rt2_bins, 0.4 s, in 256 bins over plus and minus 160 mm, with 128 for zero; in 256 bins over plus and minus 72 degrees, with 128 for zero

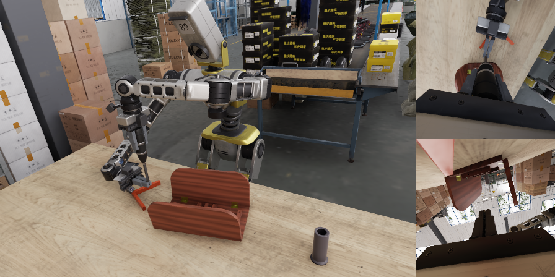R 488 -58 867, -2 100 0, -100 -2 0, 2. L 487 -48 1040, 0 0 -100, -100 -2 0, 38. Base. Camera 1087 664 1462, -74 -52 -43, -53 84 -10

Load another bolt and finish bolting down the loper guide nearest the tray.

0 128 128 127 128 128 128 214 128 128 128 128 128 128 255 128 128 128
